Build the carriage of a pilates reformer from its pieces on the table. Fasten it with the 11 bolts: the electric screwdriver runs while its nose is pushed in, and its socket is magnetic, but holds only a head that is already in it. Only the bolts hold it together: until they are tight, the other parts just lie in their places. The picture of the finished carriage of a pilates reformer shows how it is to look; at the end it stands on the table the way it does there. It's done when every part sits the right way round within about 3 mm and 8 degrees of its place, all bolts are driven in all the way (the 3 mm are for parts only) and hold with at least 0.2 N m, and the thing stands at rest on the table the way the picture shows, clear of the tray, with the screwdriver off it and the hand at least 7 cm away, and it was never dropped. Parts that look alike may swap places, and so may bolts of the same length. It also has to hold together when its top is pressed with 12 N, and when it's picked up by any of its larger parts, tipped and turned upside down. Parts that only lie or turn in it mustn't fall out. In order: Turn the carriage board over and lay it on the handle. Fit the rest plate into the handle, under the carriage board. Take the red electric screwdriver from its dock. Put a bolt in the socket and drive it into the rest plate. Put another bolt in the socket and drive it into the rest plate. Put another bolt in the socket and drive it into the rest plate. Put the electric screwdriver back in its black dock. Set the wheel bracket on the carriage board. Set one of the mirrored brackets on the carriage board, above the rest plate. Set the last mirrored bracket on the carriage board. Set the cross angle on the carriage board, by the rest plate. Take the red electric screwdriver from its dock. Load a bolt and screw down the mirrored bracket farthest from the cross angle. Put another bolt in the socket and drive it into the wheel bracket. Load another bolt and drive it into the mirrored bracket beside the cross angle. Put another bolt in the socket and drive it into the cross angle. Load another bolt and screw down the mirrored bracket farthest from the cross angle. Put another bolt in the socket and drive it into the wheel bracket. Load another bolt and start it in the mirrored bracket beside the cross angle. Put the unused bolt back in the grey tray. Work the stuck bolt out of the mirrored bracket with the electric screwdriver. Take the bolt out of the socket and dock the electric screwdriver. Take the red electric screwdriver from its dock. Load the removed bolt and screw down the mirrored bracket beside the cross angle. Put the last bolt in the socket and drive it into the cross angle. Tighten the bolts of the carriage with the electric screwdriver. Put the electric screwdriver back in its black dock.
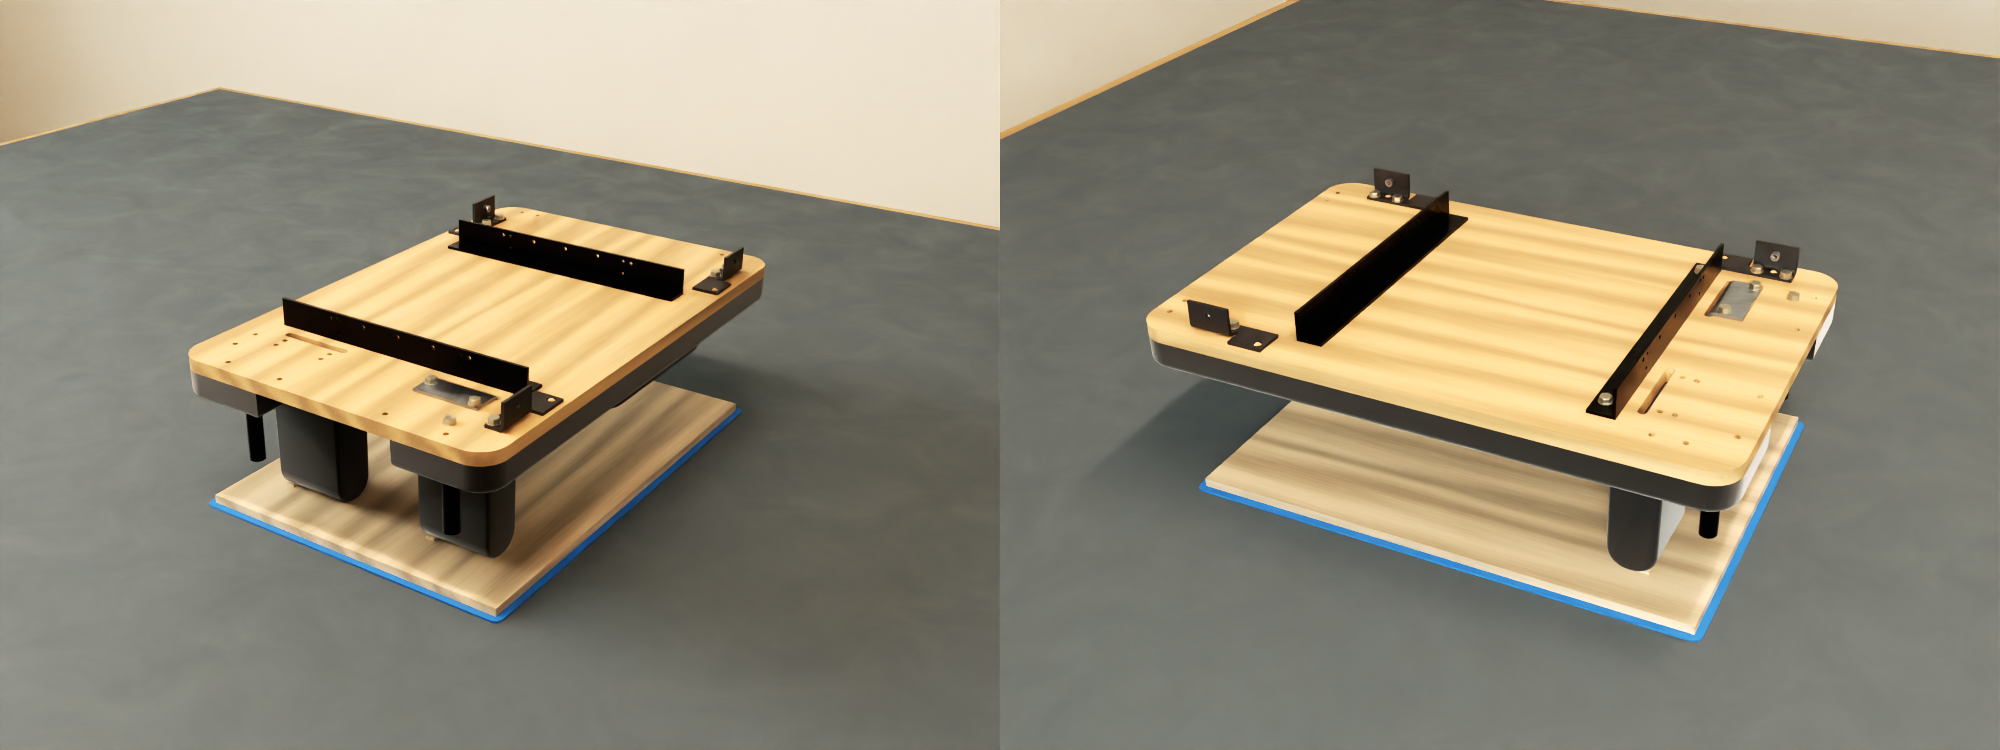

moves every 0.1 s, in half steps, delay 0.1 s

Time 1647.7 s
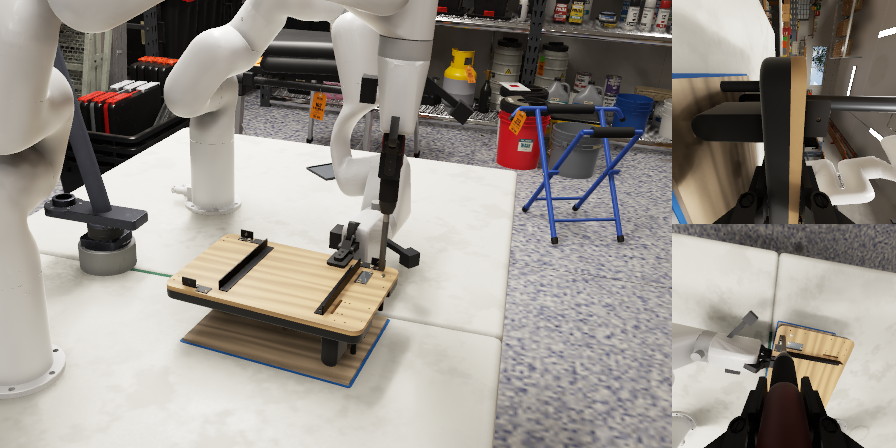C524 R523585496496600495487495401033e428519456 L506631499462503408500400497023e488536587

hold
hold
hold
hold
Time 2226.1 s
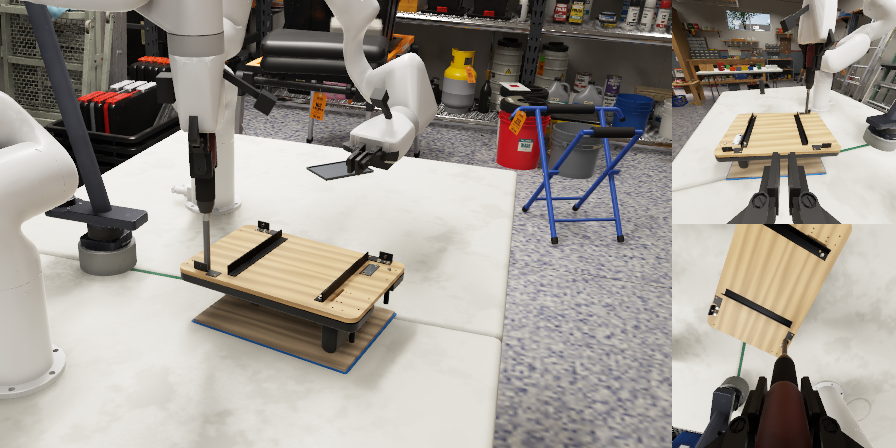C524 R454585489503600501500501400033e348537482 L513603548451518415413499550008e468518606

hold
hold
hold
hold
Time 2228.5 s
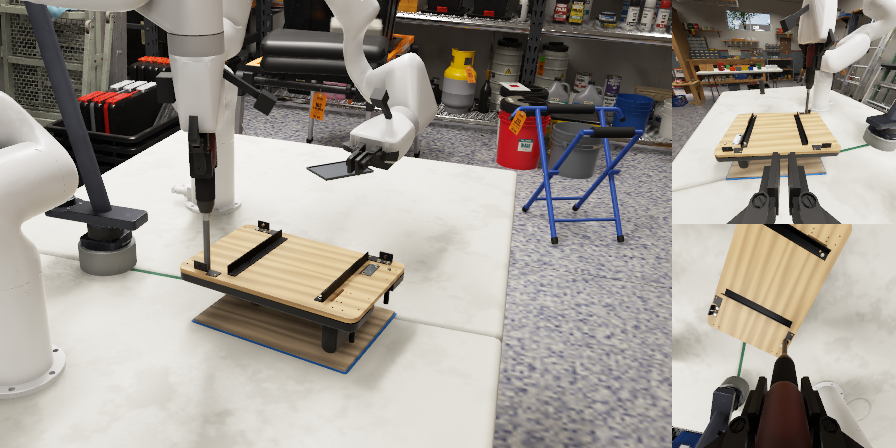C524 R454585489503600501500501400033e348537482 L513603548451518415413499550008e468518606

R500496500
R498494499
R498490499
R499486502
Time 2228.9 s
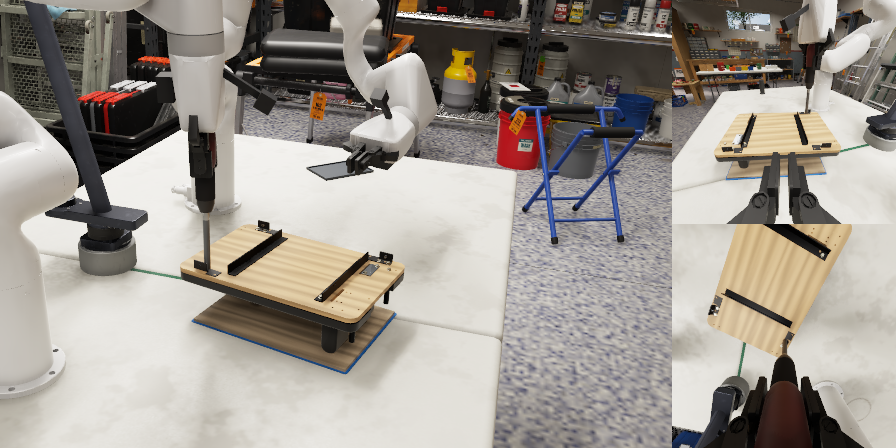C524 R454585489503600501500501400033e348537482 L513603548451518415413499550008e468518606

R499484502
R499484502
R500488500
R502492501
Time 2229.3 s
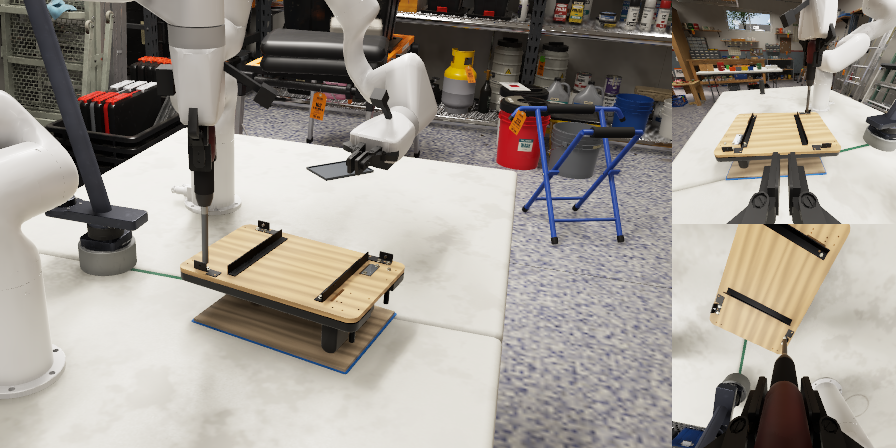C524 R454582490502600501500501400033e349536481 L513603548451518415413499550008e468518606

hold
R500498500
hold
hold
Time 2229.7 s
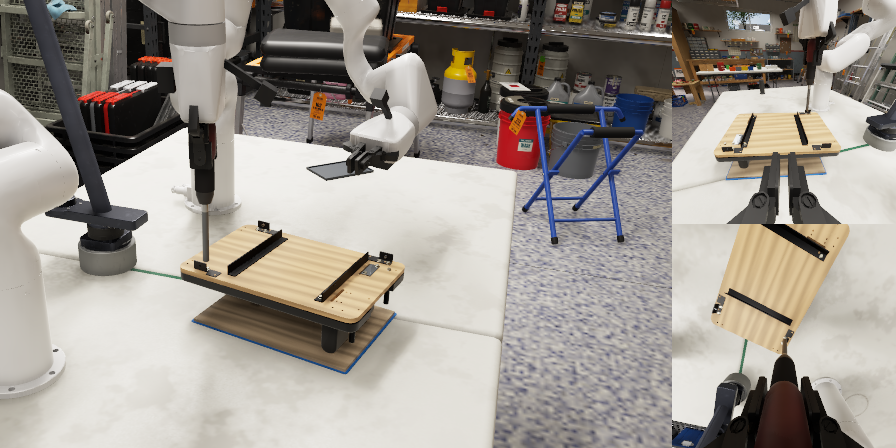C524 R454582490502600501500501400033e349536481 L513603548451518415413499550008e468518606

hold
hold
hold
hold
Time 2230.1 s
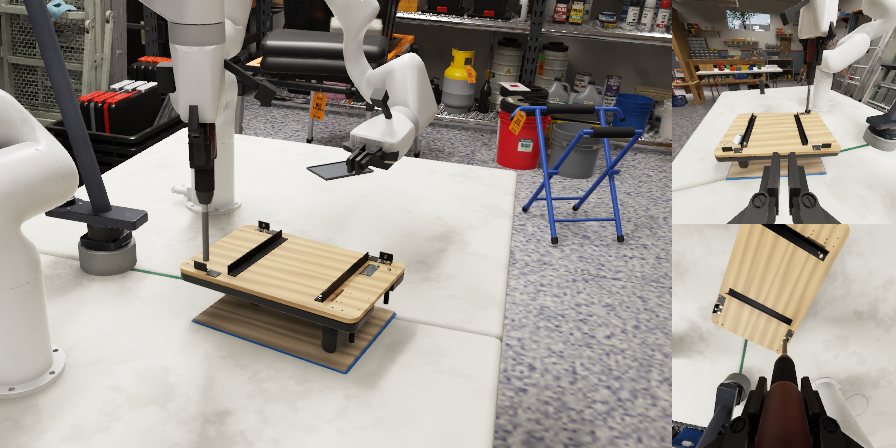C524 R454582490502600501500501400033e349536481 L513603548451518415413499550008e468518606

hold
hold
hold
hold
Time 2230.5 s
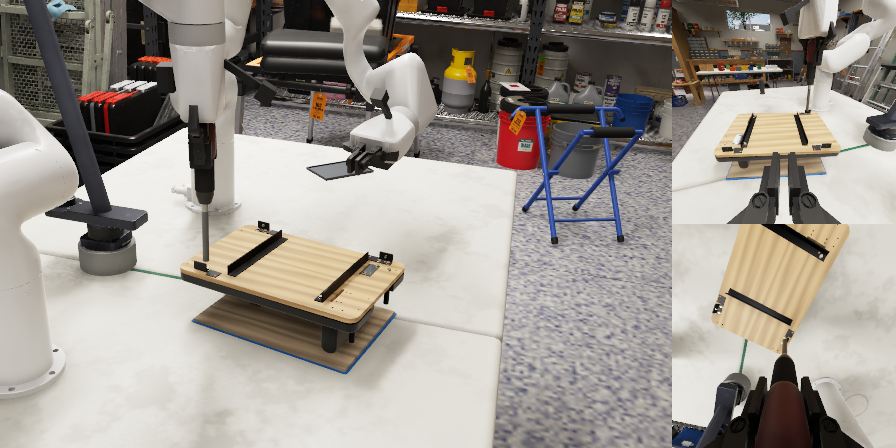C524 R454582490502600501500501400033e349536481 L513603548451518415413499550008e468518606

hold
hold
hold
R500496500
R497488501
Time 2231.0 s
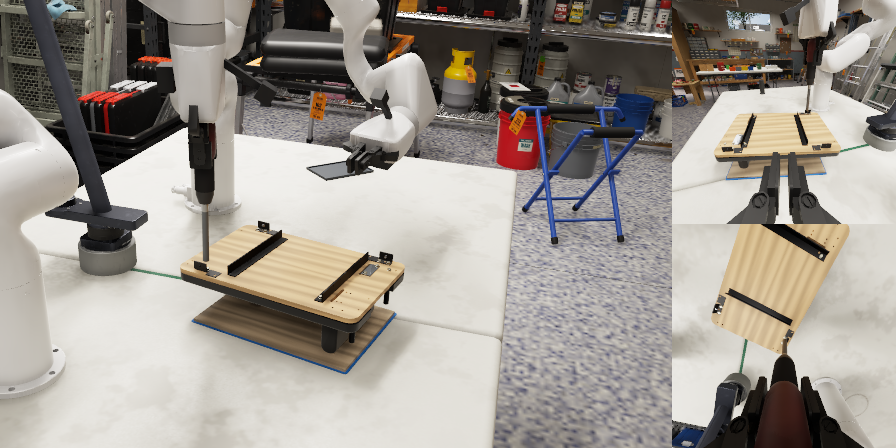C524 R454582490502600501500501400033e349536481 L513603548451518415413499550008e468518606

R495482501e497506505
R492482502
R490486501
R488492500
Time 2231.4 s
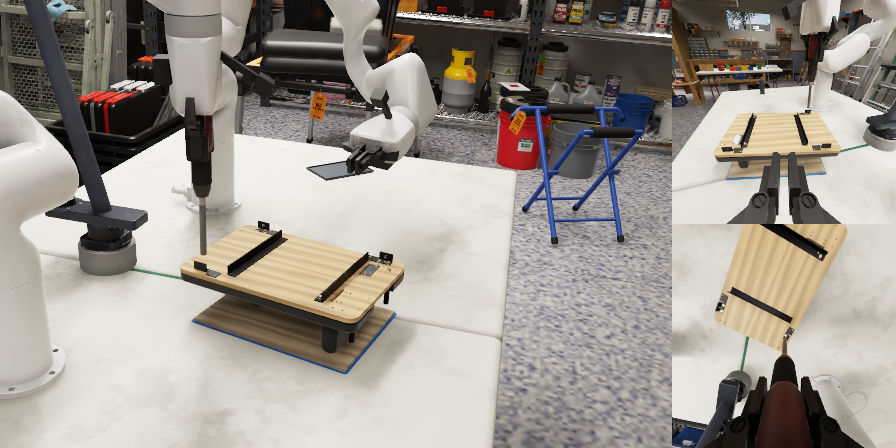C524 R453579490502600501500501400033e348537482 L513603548451518415413499550008e468518606

R489498503
R494506503
R499508502
hold
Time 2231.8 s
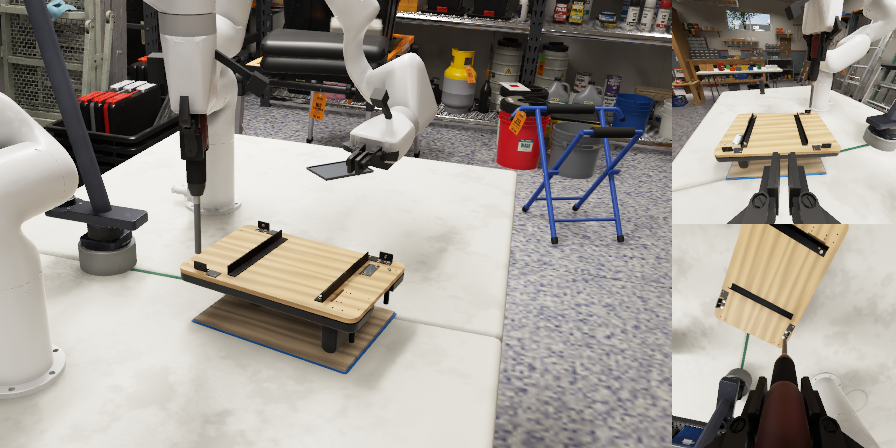C524 R451580490502600501500501400033e347538482 L513603548451518415413499550008e468518606

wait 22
R500500500
R499504502
R501508503
R501510503
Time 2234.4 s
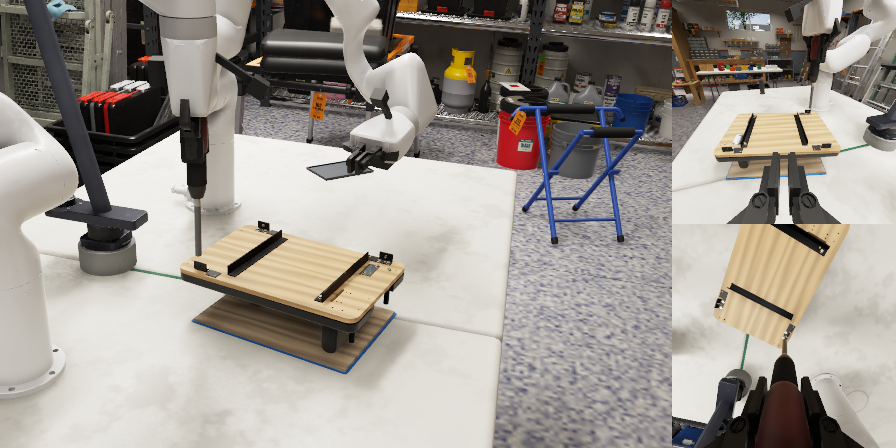C524 R451581491502600501500501400033e347538482 L513603548451518415413499550008e468518606

R501512503
R498512503
R498508503
R499506502
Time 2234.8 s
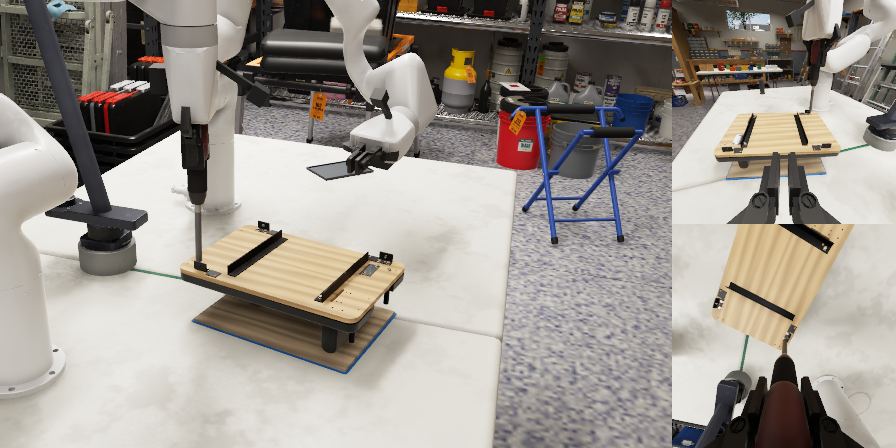C524 R451584491502600501500501400033e346539481 L513603548451518415413499550008e468518606

R500506500
R500506500
R500504500
R500502500
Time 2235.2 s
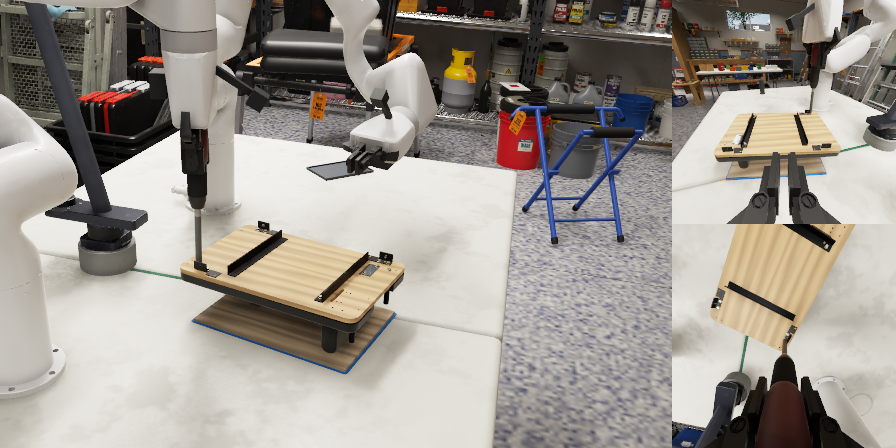C524 R451585491502600501500501400033e346539481 L513603548451518415413499550008e468518606

hold
hold
hold
hold
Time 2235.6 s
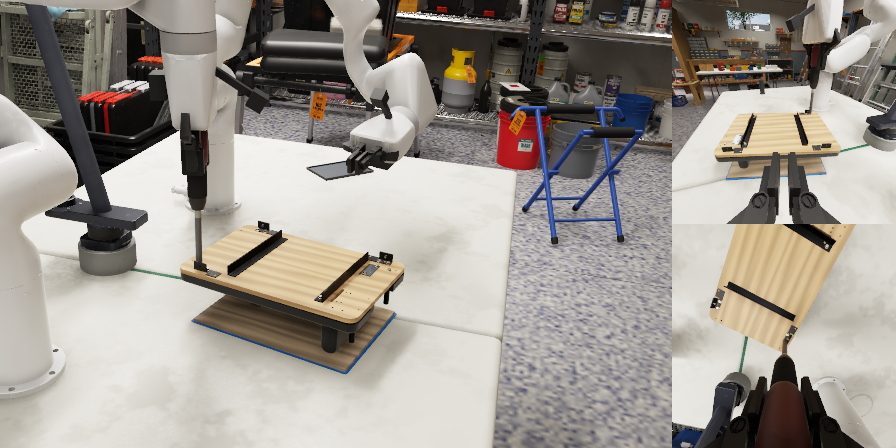C524 R451585491502600501500501400033e346539481 L513603548451518415413499550008e468518606

hold
hold
hold
hold
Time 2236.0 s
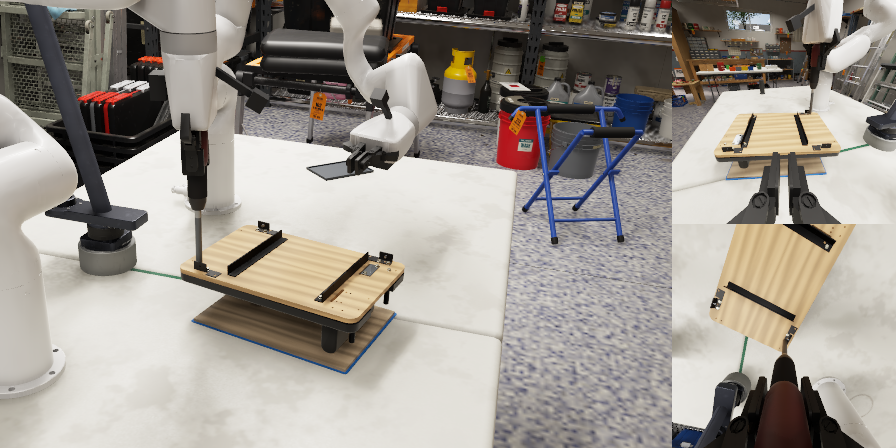C524 R451585491502600501500501400033e346539481 L513603548451518415413499550008e468518606

hold
hold
hold
hold
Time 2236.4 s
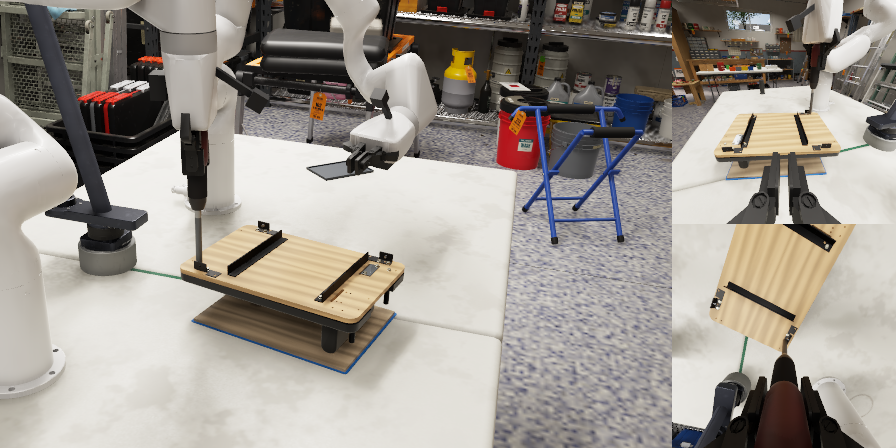C524 R451585491502600501500501400033e346539481 L513603548451518415413499550008e468518606

hold
hold
hold
hold
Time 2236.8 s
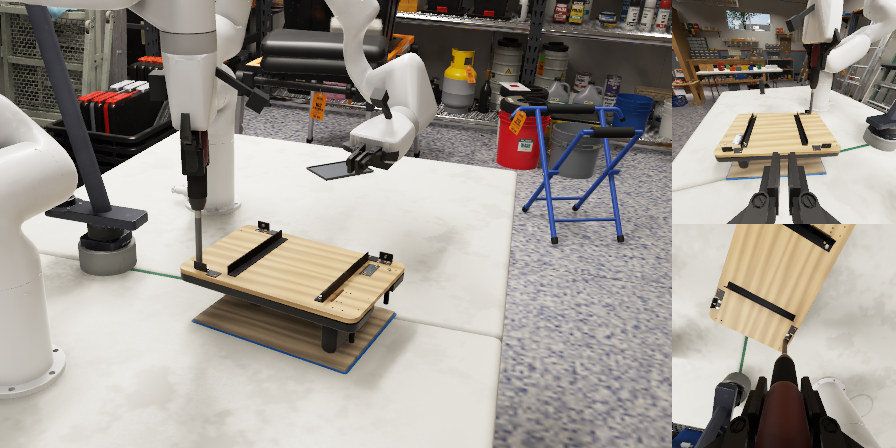C524 R451585491502600501500501400033e346539481 L513603548451518415413499550008e468518606

hold
hold
hold
hold
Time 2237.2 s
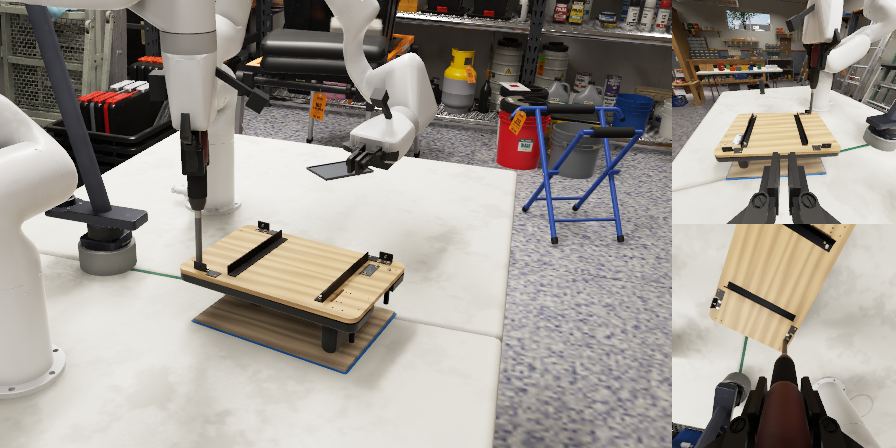C524 R451585491502600501500501400033e346539481 L513603548451518415413499550008e468518606

hold
hold
hold
hold
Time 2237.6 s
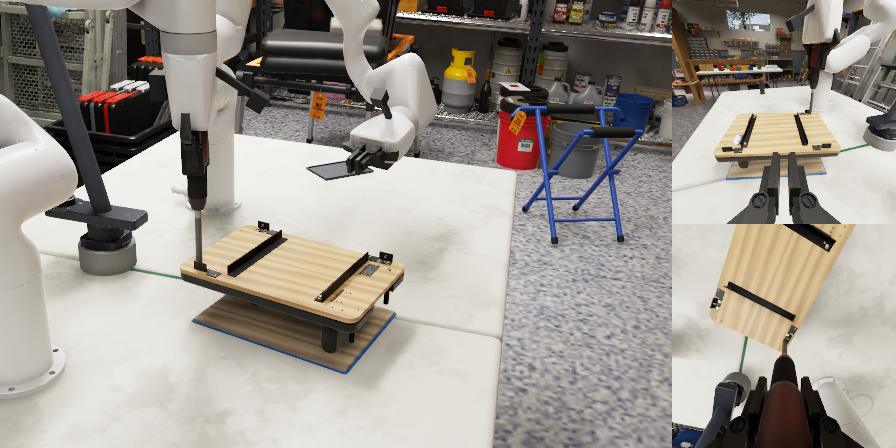C524 R451585491502600501500501400033e346539481 L513603548451518415413499550008e468518606

hold
R500500500
hold
hold
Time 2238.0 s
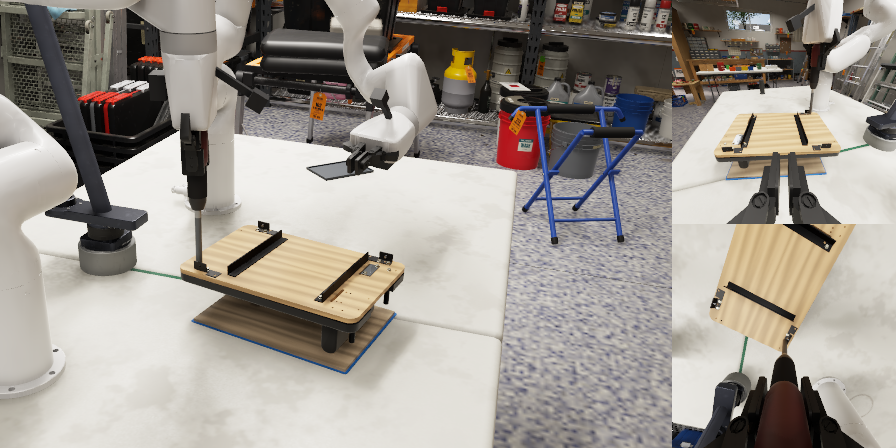C524 R451585491502600501500501400033e346539481 L513603548451518415413499550008e468518606

hold
hold
hold
hold
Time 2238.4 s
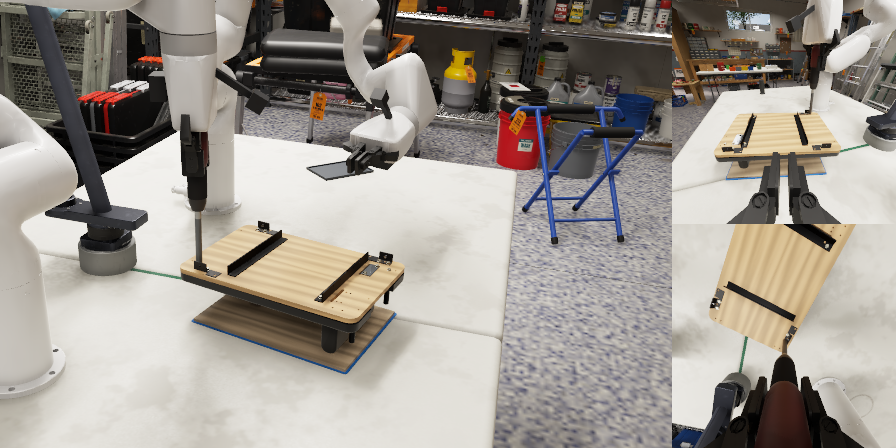C524 R451586491502600501500501400033e346539481 L513603548451518415413499550008e468518606

hold
hold
hold
hold
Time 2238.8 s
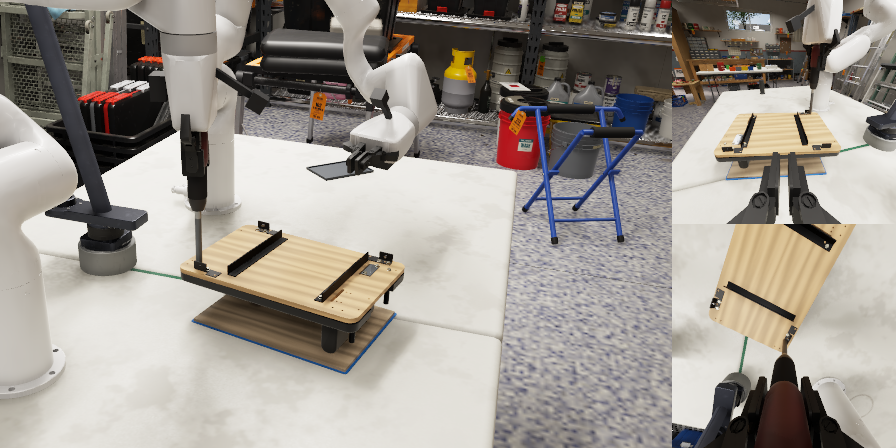C524 R451585491502600501500501400033e346539481 L513603548451518415413499550008e468518606

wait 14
R499500502
R499504502
R500506500
R500510500
R498512499
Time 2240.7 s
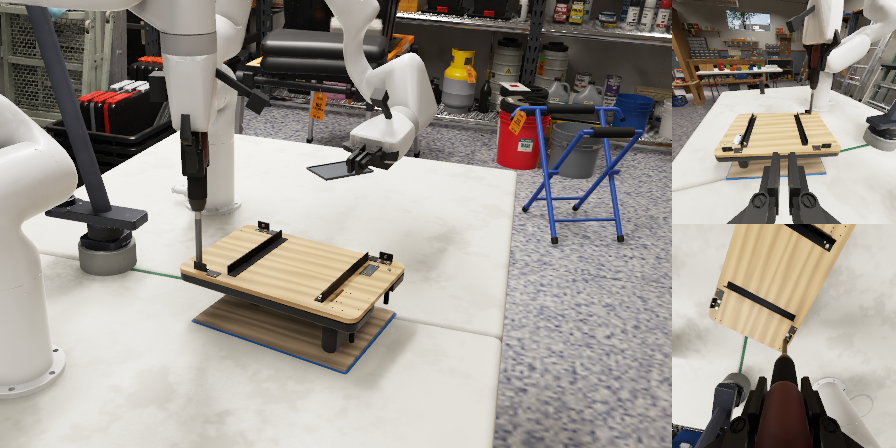C524 R451586491502600501500501400033e346539481 L513603548451518415413499550008e468518606

R497514501
hold
hold
R499510497
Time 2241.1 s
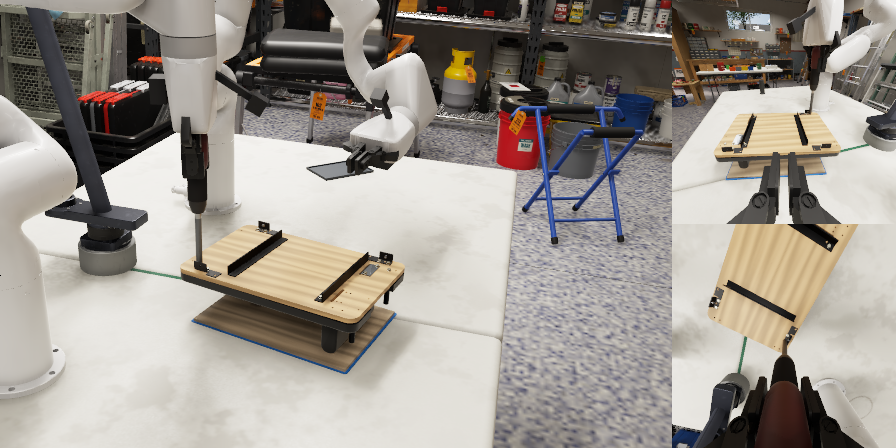C524 R451586492502600500500500400033e345539481 L513603548451518415413499550008e468518606

hold
hold
hold
R498510499
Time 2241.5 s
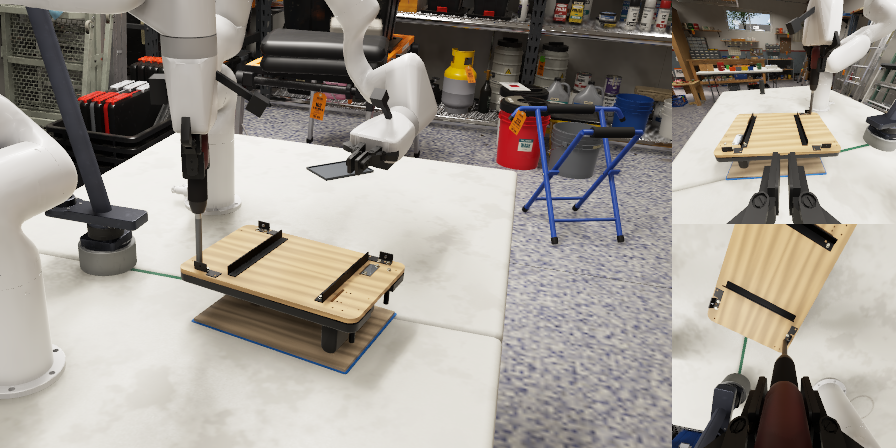C524 R451587491502600501500501400033e345539481 L513603548451518415413499550008e468518606

R498512499
hold
hold
hold
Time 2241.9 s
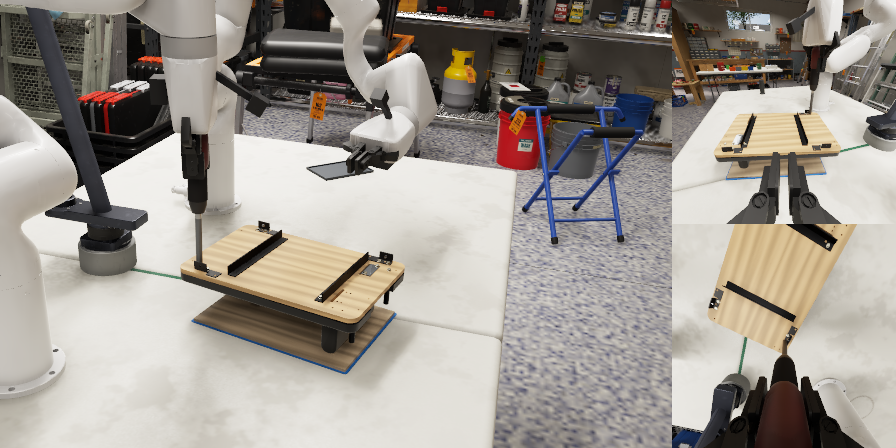C524 R451587491502600501500501400033e345539481 L513603548451518415413499550008e468518606

hold
R498506499
R497502501
R498498499
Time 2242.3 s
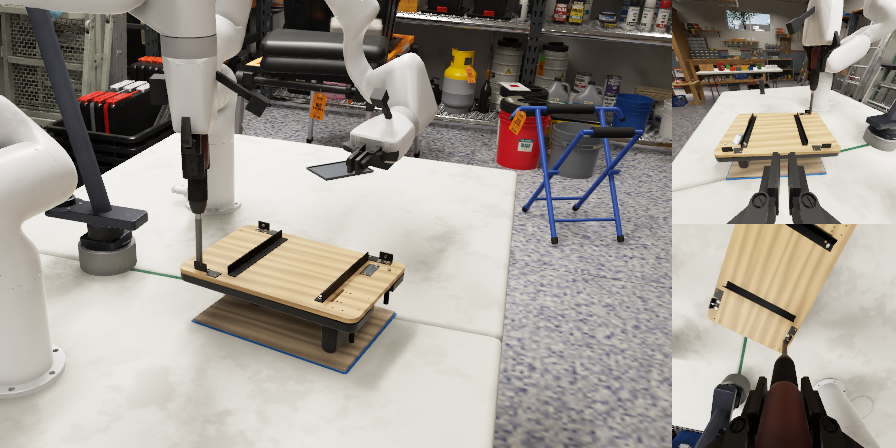C524 R451586491502600501500501400033e345539481 L513603548451518415413499550008e468518606

R498496499
R498498499
hold
hold
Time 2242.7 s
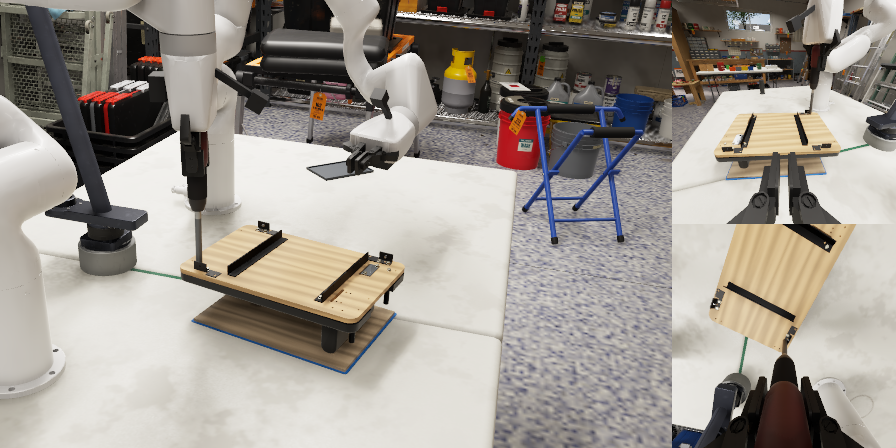C524 R451586491503600501500501400033e345539481 L513603548451518415413499550008e468518606

hold
hold
hold
hold
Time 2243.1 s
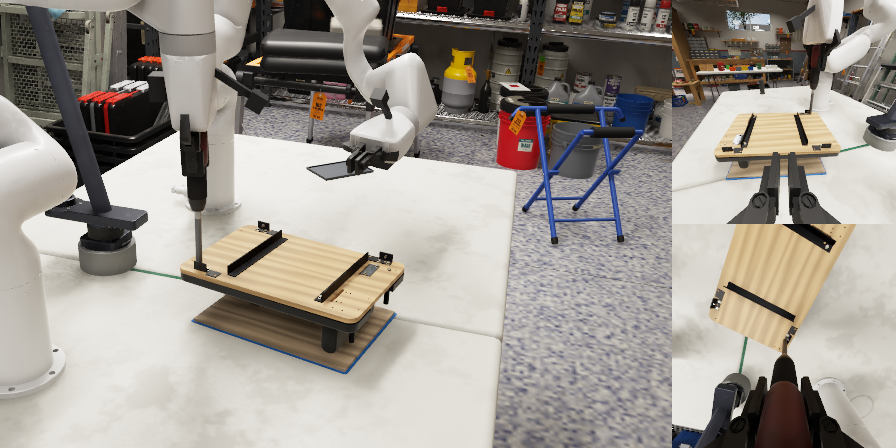C524 R451586491503600501500501400033e345539481 L513603548451518415413499550008e468518606

hold
hold
hold
hold
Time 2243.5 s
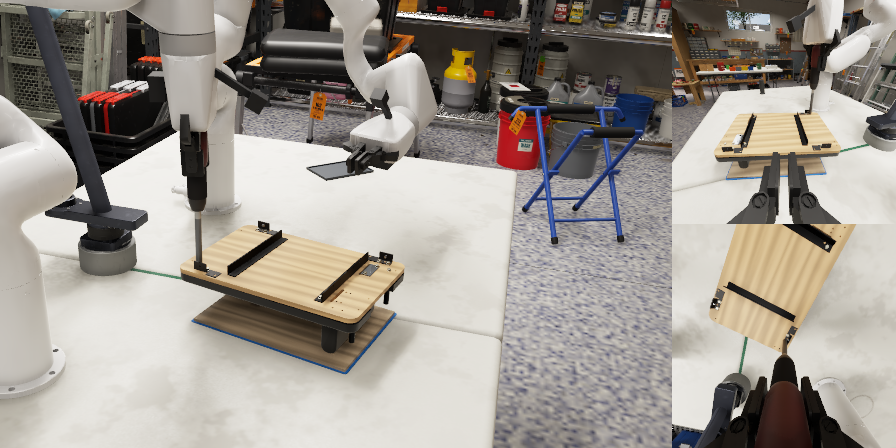C524 R451586491503600501500501400033e345539481 L513603548451518415413499550008e468518606

hold
hold
hold
hold
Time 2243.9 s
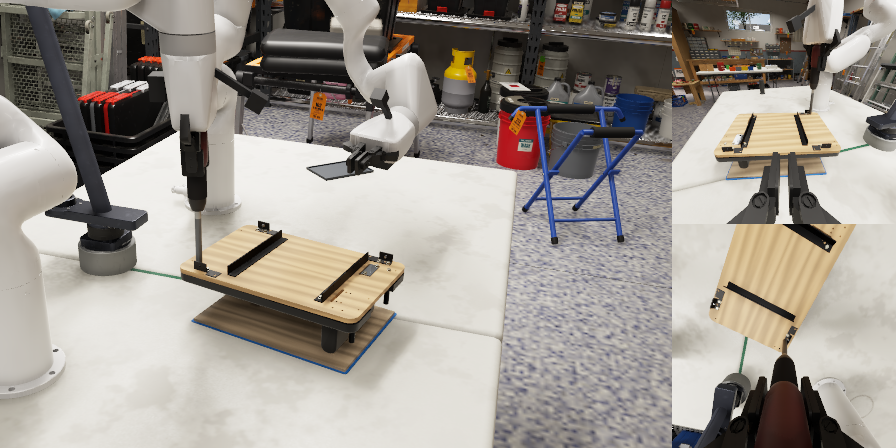C524 R451586491503600501500501400033e345539481 L513603548451518415413499550008e468518606

hold
hold
hold
hold
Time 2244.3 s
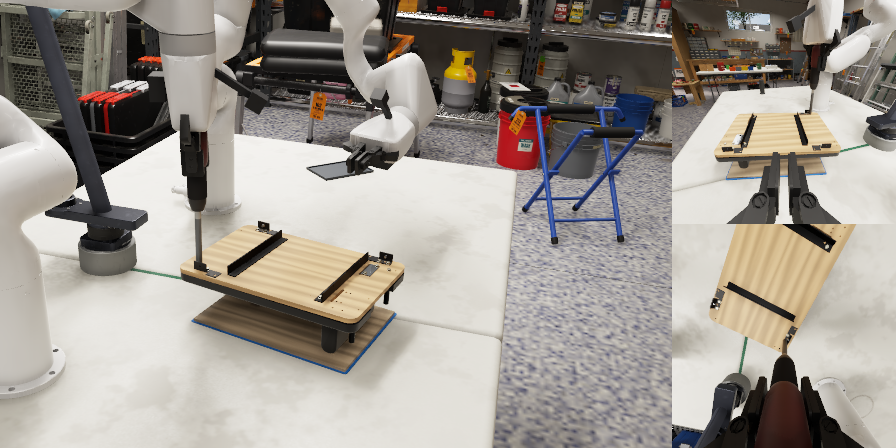C524 R451586491503600501500501400033e345539481 L513603548451518415413499550008e468518606

hold
hold
hold
hold
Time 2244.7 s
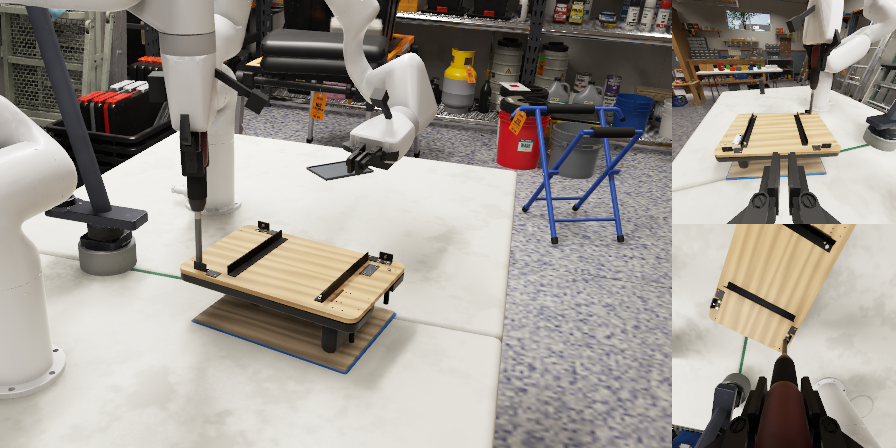C524 R451586491503600501500501400033e345539481 L513603548451518415413499550008e468518606

hold
R500498500
R500496500
R500492500
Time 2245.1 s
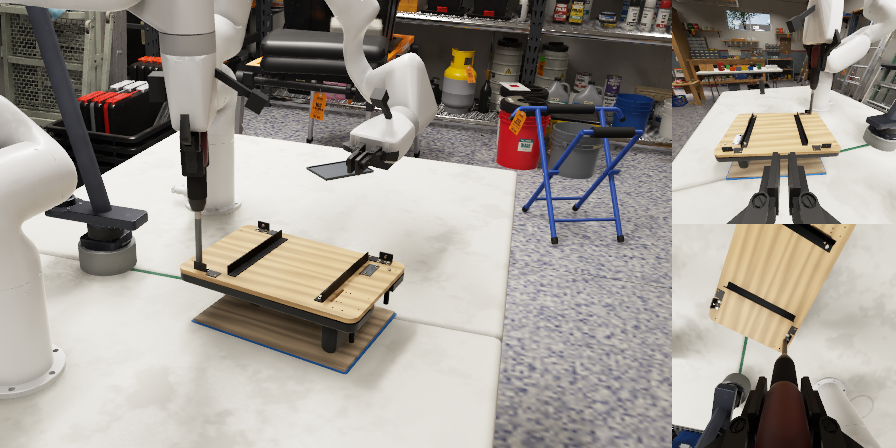C524 R451586491502600501500501400033e345539481 L513603548451518415413499550008e468518606

R499486502
R499484502
R497486501
R497486501
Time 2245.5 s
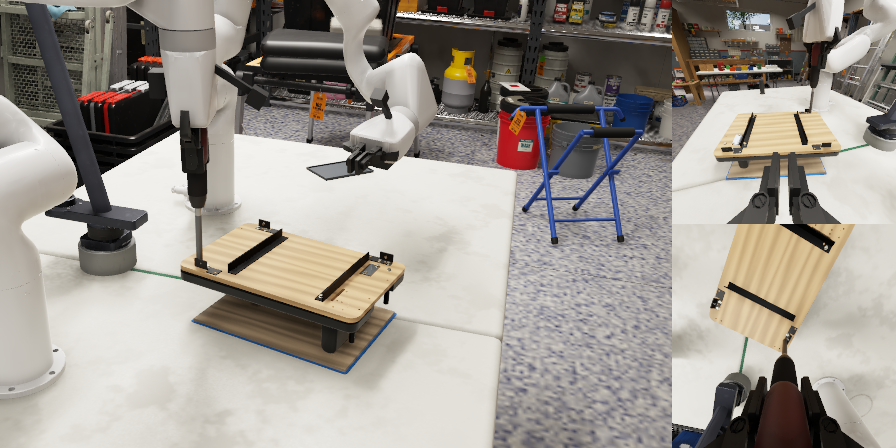C524 R451584491503600501500501400033e346539481 L513603548451518415413499550008e468518606

R501490498
Re502502508
hold
R499498502
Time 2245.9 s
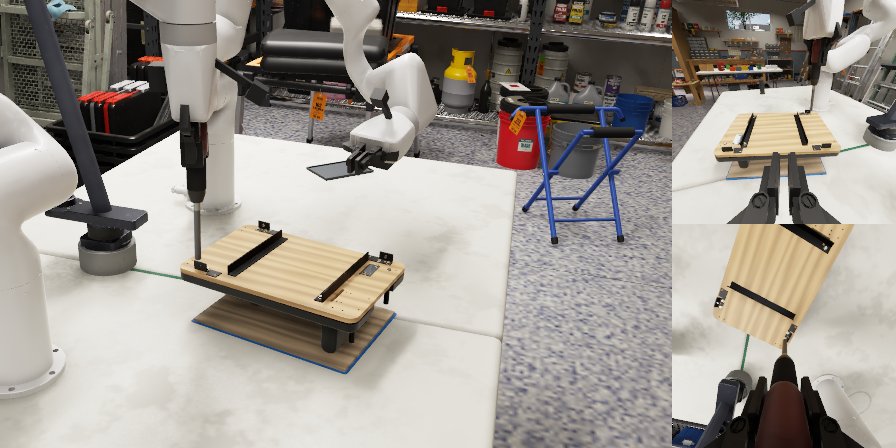C524 R451582491502600501500501400033e346539482 L513603548451518415413499550008e468518606

hold
hold
hold
hold
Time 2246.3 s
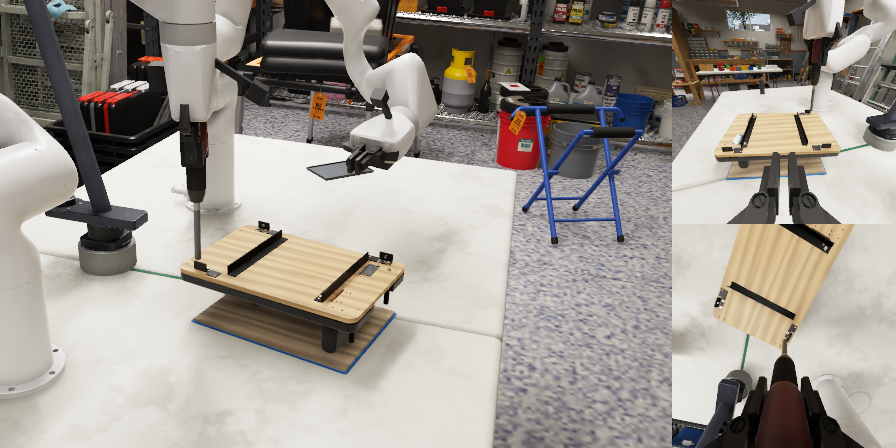C524 R451582491502600501500501400033e346539482 L513603548451518415413499550008e468518606

hold
hold
hold
R500496500
